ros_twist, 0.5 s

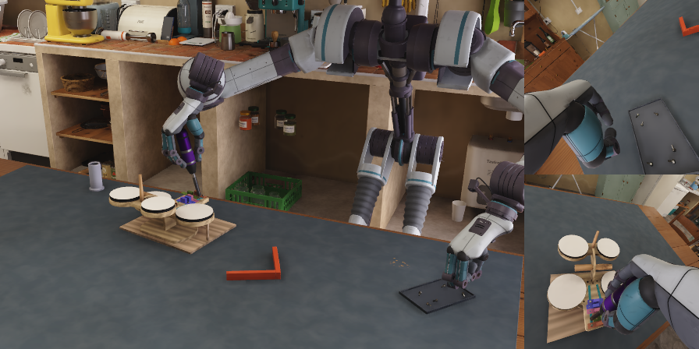R 644 -426 954, -10 20 -98, 69 -69 -21, 25, tips 22 35 153, 33 81 155, 9 80 154. L 781 362 830, 0 0 -100, -91 42 0, 0, tips 24 -44 134, 27 -72 136, 9 -54 93. Base. Camera 2017 472 1547, -84 -41 -37, -44 90 0

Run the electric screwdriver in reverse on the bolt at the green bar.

right_twist: {linear: {x: 0.001, y: 0.000, z: -0.004}, angular: {x: 0.00, y: 0.00, z: 0.00}}
right_gripper: {position: 0.010}
right_thumb: {thumb_x: 0.000, thumb_y: 0.000, thumb_z: 0.000}
right_index: {index_x: 0.000, index_y: 0.000, index_z: 0.000}
right_middle: {middle_x: 0.000, middle_y: 0.000, middle_z: 0.000}
left_twist: {linear: {x: 0.000, y: 0.000, z: 0.000}, angular: {x: 0.00, y: 0.00, z: 0.00}}
left_gripper: {position: 0.000}
left_thumb: {thumb_x: 0.000, thumb_y: 0.000, thumb_z: 0.000}
left_index: {index_x: 0.000, index_y: 0.000, index_z: 0.000}
left_middle: {middle_x: 0.000, middle_y: 0.000, middle_z: 0.000}
cmd_vel: {linear: {x: 0.000, y: 0.000}, angular: {z: 0.000}}
